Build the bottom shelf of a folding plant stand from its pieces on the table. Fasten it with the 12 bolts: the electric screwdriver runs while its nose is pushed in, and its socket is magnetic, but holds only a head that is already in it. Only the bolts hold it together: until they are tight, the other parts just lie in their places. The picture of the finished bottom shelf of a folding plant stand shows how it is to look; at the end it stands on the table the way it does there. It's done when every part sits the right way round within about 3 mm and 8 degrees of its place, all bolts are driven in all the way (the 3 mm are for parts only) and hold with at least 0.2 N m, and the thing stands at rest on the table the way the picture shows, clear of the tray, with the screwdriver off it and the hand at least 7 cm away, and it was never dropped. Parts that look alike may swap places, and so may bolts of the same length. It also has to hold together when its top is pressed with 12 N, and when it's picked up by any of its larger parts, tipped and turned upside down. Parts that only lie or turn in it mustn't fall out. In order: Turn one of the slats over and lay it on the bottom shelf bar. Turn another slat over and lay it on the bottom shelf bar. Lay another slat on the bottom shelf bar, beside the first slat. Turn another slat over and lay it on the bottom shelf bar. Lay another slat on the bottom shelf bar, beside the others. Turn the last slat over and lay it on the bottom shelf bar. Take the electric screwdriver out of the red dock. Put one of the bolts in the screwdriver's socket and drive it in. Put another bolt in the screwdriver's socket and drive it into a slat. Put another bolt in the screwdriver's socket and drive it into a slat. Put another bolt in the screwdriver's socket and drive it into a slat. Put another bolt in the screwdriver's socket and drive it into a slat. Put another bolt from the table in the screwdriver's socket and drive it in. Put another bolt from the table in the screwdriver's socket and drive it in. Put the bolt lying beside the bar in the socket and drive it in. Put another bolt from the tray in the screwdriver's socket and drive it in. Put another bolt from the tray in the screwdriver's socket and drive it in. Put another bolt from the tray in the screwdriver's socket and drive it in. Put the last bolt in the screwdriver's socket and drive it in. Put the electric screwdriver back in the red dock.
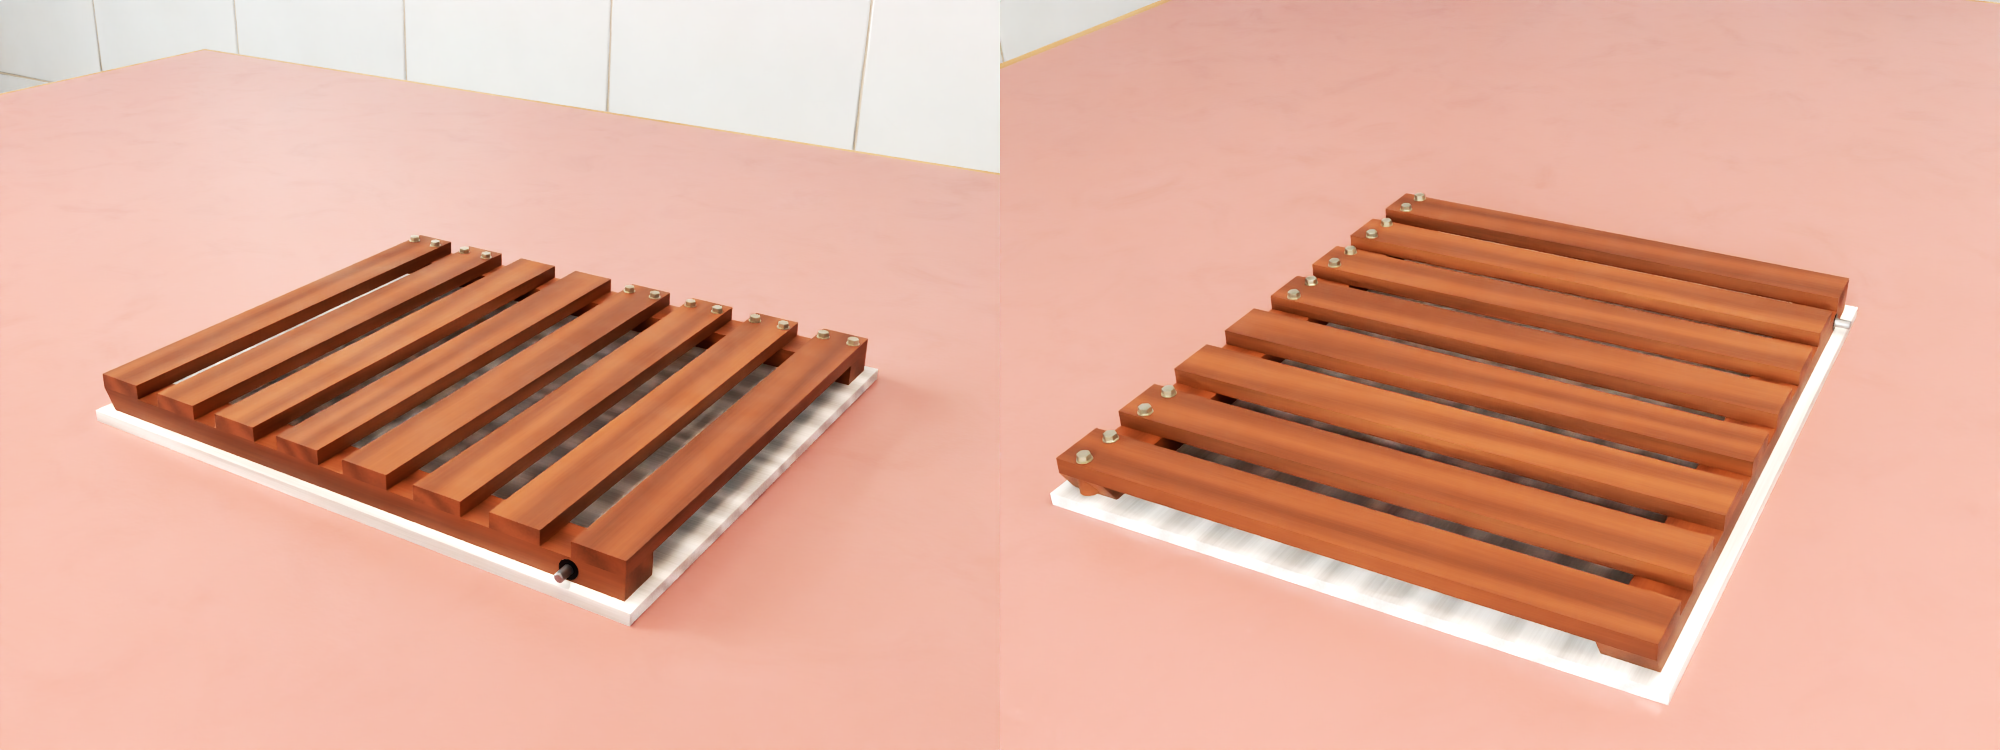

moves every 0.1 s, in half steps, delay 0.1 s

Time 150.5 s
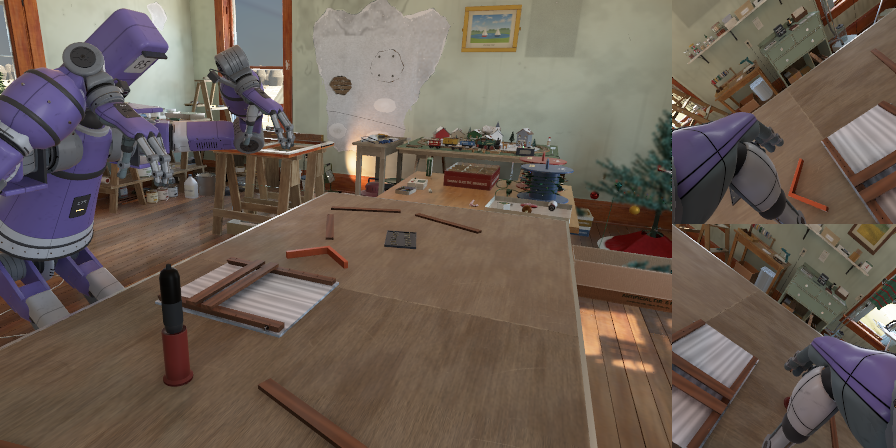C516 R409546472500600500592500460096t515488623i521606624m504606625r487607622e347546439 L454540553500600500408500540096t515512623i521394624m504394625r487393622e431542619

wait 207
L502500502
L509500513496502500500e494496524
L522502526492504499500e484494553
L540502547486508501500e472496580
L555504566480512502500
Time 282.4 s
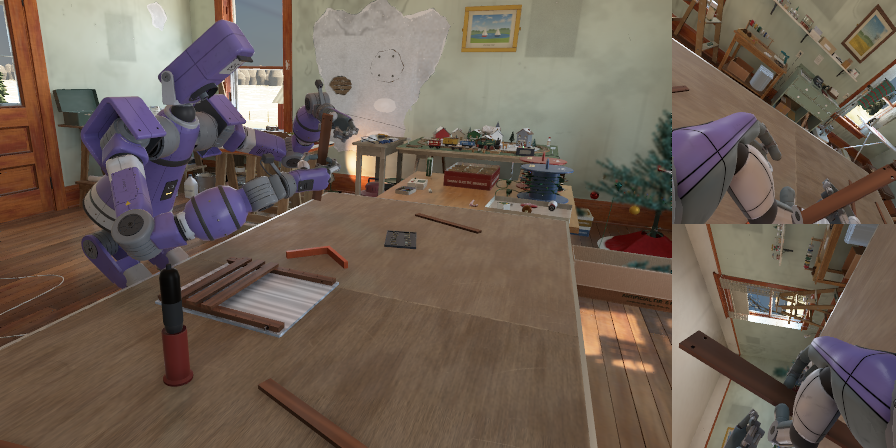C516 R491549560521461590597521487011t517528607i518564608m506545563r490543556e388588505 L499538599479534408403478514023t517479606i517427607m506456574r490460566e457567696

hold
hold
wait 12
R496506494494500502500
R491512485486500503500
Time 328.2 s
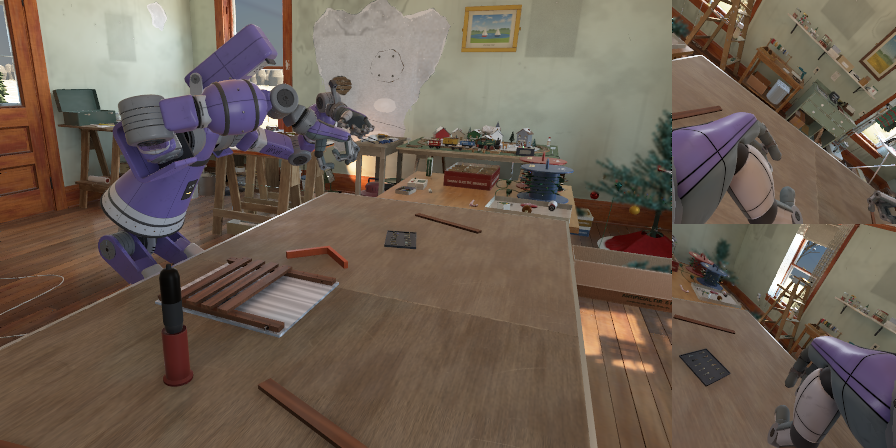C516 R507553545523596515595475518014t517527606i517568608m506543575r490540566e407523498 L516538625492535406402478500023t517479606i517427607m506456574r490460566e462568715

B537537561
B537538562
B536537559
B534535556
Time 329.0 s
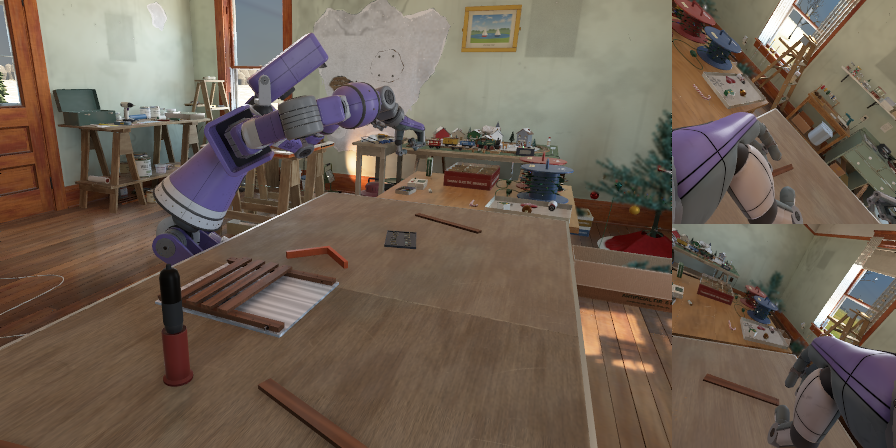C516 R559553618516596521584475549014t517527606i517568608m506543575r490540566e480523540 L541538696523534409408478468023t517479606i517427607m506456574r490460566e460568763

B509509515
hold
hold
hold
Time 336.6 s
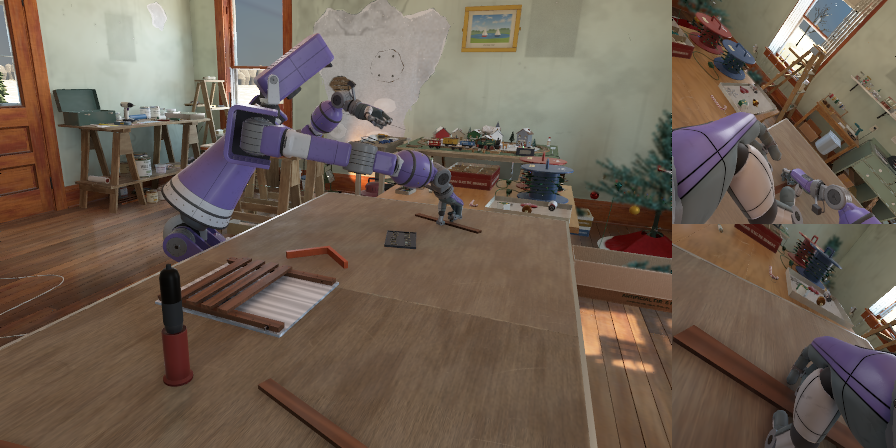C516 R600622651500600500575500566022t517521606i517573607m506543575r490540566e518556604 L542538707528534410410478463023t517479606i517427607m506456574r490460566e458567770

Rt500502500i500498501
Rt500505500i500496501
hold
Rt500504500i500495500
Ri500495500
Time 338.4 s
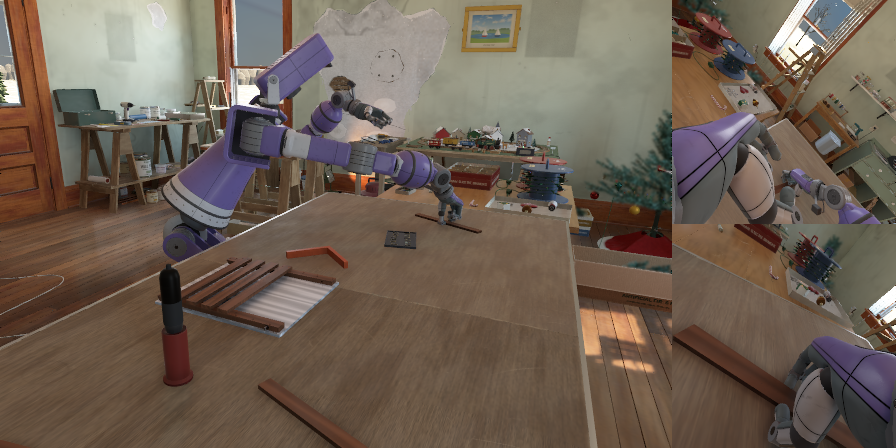C516 R600622651500600500575500566011t517528607i518564608m507544569r490540560e518556604 L542538707528534410409478463023t517479606i517427607m506456574r490460566e458567770

Rm500500497r500501497
Rm500500497r500501498
hold
Rm500501498r500501499
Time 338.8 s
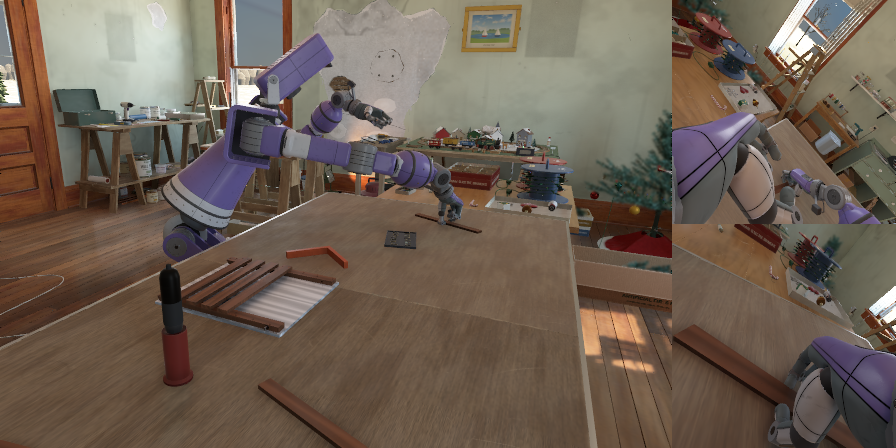C516 R600622651500600500575500566011t517528607i518564608m507544565r490541557e518556604 L542538707528534410409478463023t517479606i517427607m506456574r490460566e458567770

Rr500501499
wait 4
R500496500
R500486500
R500464500
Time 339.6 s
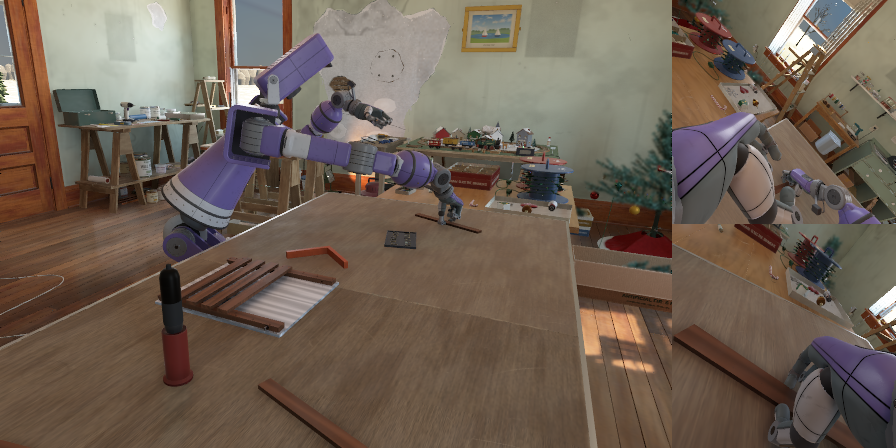C516 R600621651500600500575500566011t517528607i518564608m507545563r490543556e518556603 L542538707528534410409478463023t517479606i517427607m506456574r490460566e458567770

R500438500
R500420498
R500412498
R498426500e501454486
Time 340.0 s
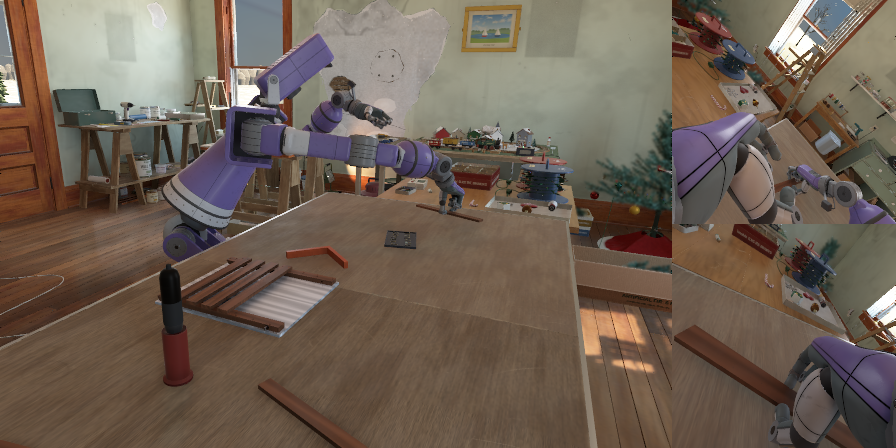C516 R600610651501600500575499566011t517528607i517564608m507545563r490543556e518549599 L542538707528534410409478463023t517479606i517427607m506456574r490460566e458567770

R496448498500500502500
R496470498
hold
R502496500
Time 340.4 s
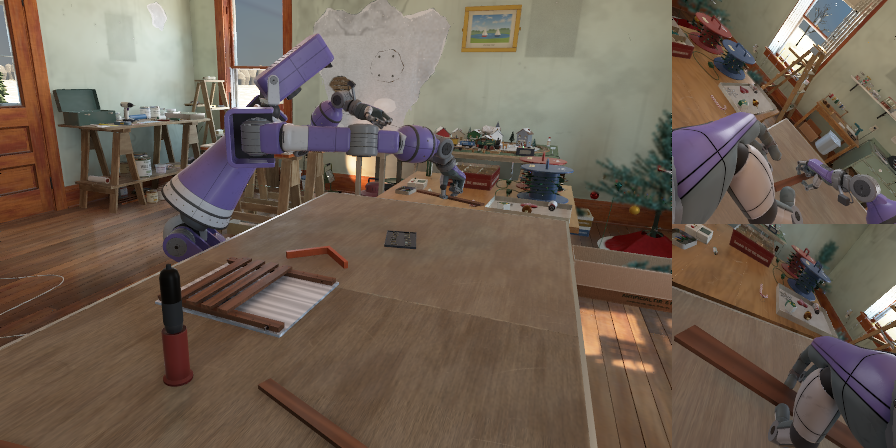C516 R599598650500600500575500566011t517528607i517564608m507545563r490543556e518542597 L542538707528534410409478463023t517479606i517427607m506456574r490460566e458567770

hold
hold
hold
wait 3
B499499497
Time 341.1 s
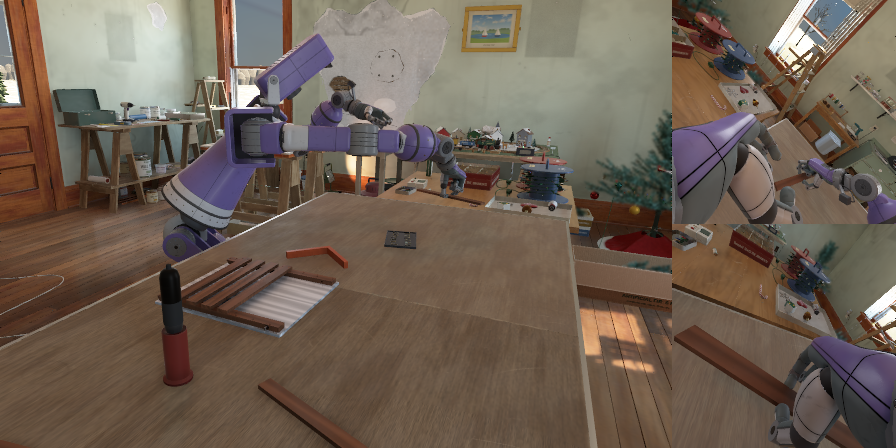C516 R599597650500600500575500566011t517528607i517564608m507545563r490543556e518542597 L542538707528534410409478463023t517479606i517427607m506456574r490460566e458567770

B496494490
Rt500505498 B491488479
B486482468
B481477458
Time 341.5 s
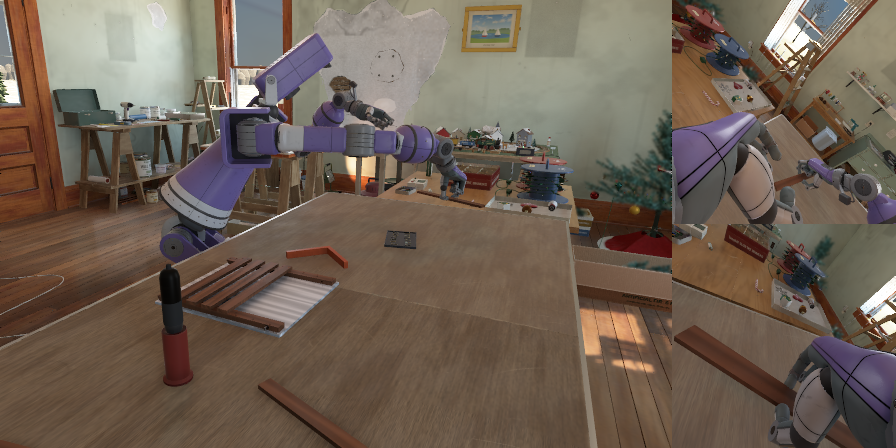C516 R598597643500600500577500564011t517528607i518564608m507545563r490543556e515542591 L542538701525534410408478466023t517479606i517427607m506456574r490460566e460567766

B478473451
B475470445
B473467439
B472467437
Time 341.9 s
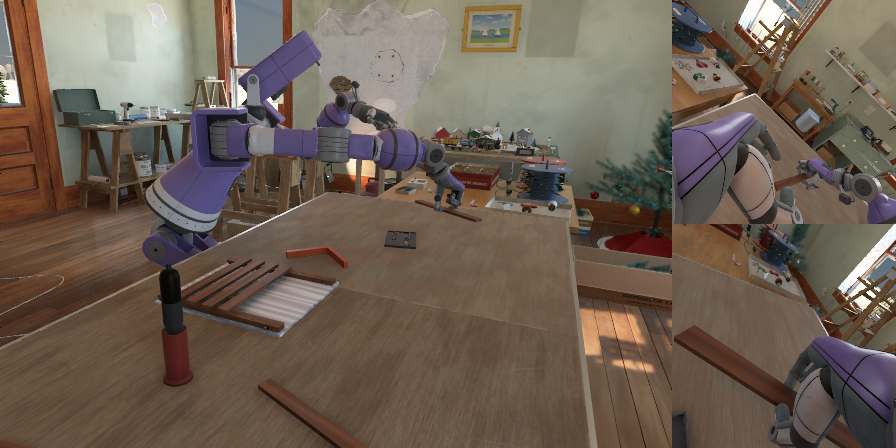C516 R587597604500600500585500552011t517528607i518564608m507545563r490543556e497542565 L540538670512534407405478480023t517479606i517427607m506456574r490460566e468567746

B472466436
B473468440
B475470443
B477473449
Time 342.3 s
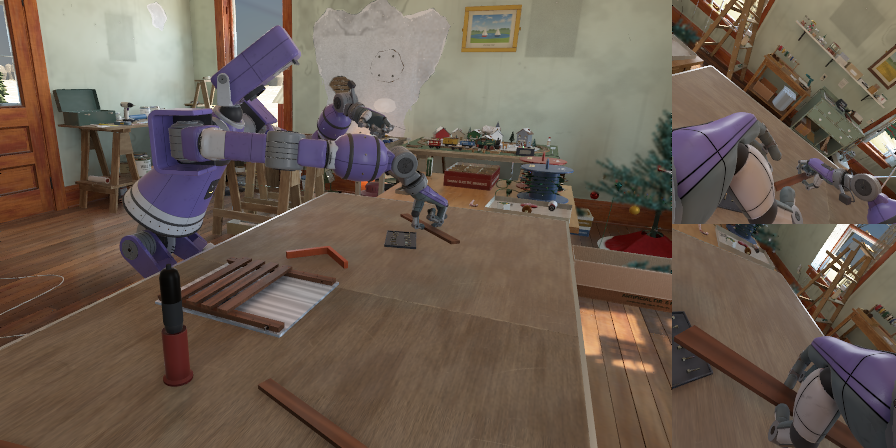C516 R560597552500600500594500533011t517528607i518564608m507545563r490543556e469542536 L528538626492535406402478500023t517479606i517427607m506456574r490460566e474567719

R500500502 B481477457
B485481465
B490486476
B495493487
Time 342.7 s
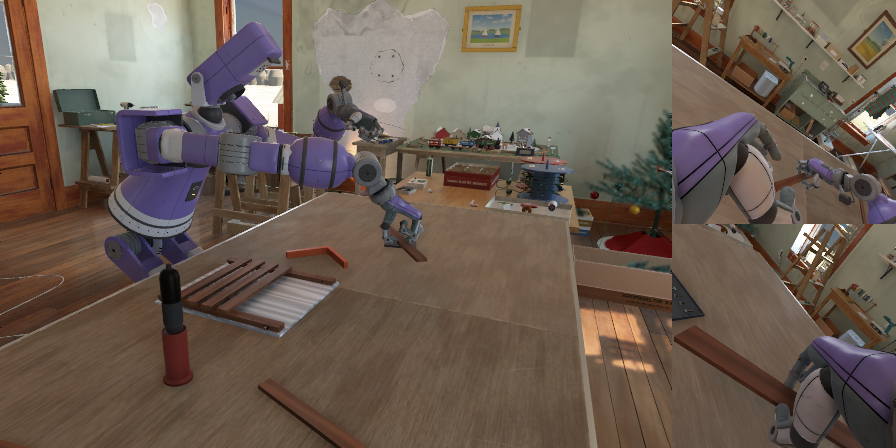C516 R540597524500600500598500522011t517528607i518564608m507545563r490543556e445542518 L517538601481535408403478512023t517479606i517427607m506456574r490460566e475567699

hold
hold
hold
hold
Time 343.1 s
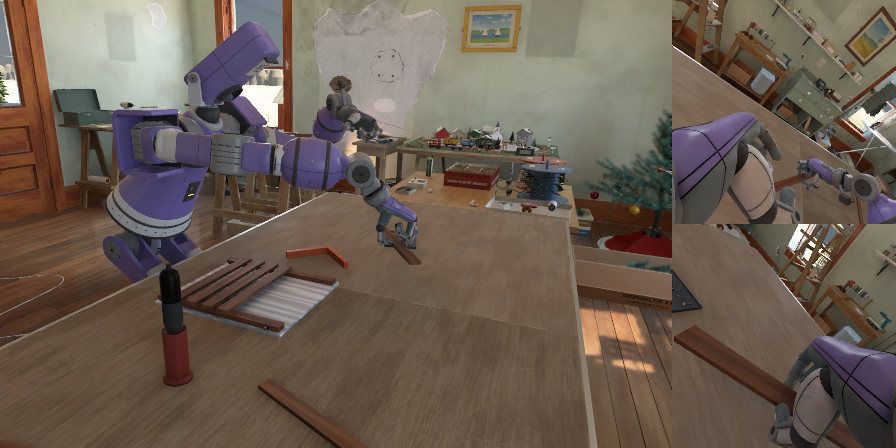C516 R538597522500600500598500520011t517528607i518564608m507545563r490543556e441542515 L517538599480534408403478513023t517479606i517427607m506456574r490460566e475567696

hold
hold
hold
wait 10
R496500500500498500500
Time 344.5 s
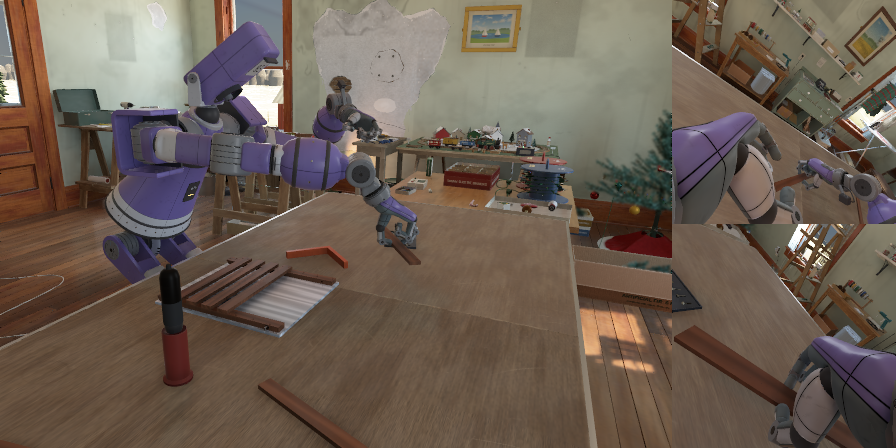C516 R538597522500600500598500520011t517528607i518564608m507545563r490543556e441542515 L517538599480534408403478513023t517479606i517427607m506456574r490460566e475567696

R486500499500492500500
R472500496498484500500
R458500497498474500500
R446500498498466500500
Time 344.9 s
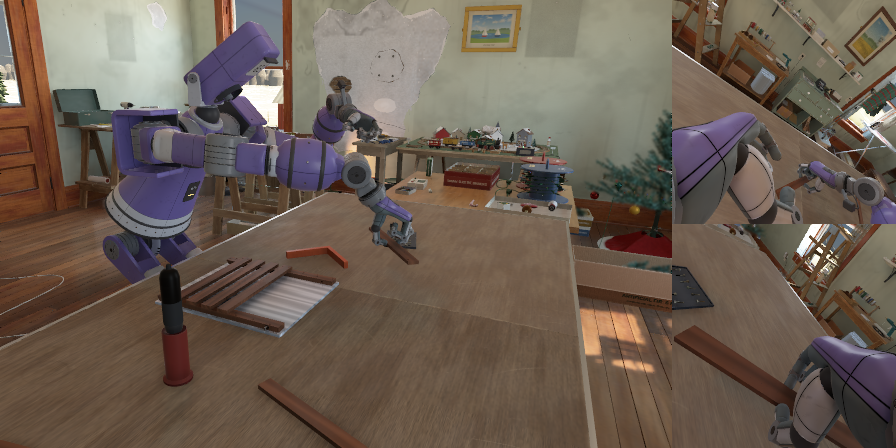C516 R534597521500600499596500528011t517528607i518564608m507545563r490543556e439542512 L517538599480534408403478513023t517479606i517427607m506456574r490460566e475567696

R440502497498464502500
R440504497498464502500
R438504497500462502500
R438504499500462502500e462504469
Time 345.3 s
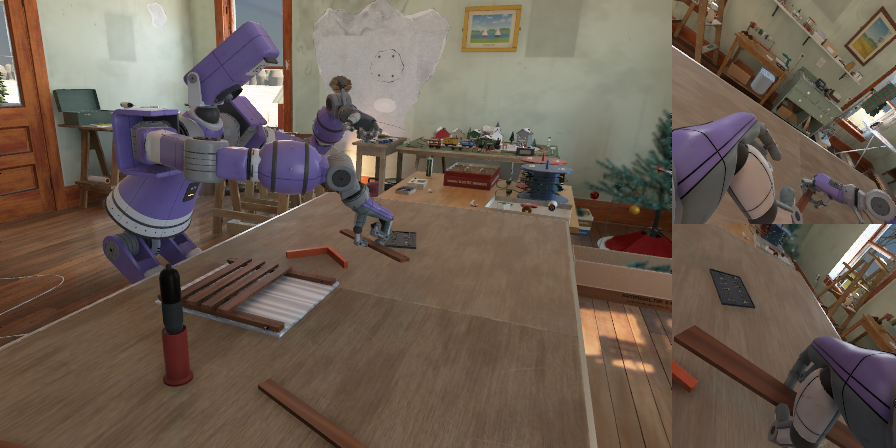C516 R521598521500600497585501553011t517528607i518564608m507545563r490543556e430543503 L517538599480534408403478513023t517479606i517427607m506456574r490460566e475567696

R440504497498462502500
R438504497498462500500
R438504497498462500500
R438502499498464502500
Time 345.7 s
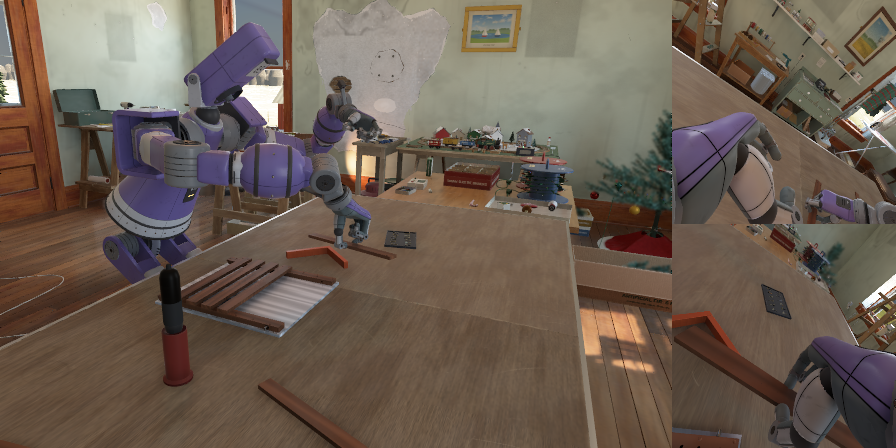C516 R510598520501600496569502572011t517528607i518564608m507545563r490543556e422545496 L517538599480534408403478513023t517479606i517427607m506456574r490460566e475568696

R438502499498464504500
R436502497498462502500e469498484
R438502495498462502500
R440502493498464502500
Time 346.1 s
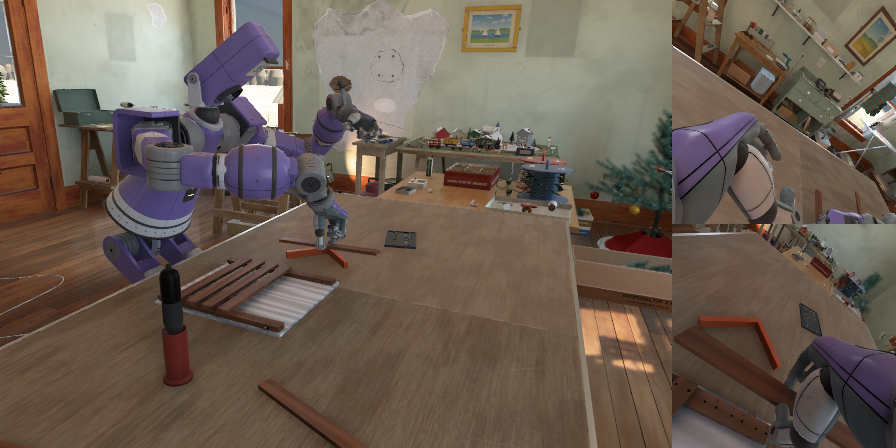C516 R495599519503600494544504590011t517528607i518564608m507545563r490543556e414546492 L517538599480534408403478513023t517479606i517427607m506456574r490460566e475568696

R440504495498464502500
R440504497498462502500
R440504499498462502500
R438504497498464502500
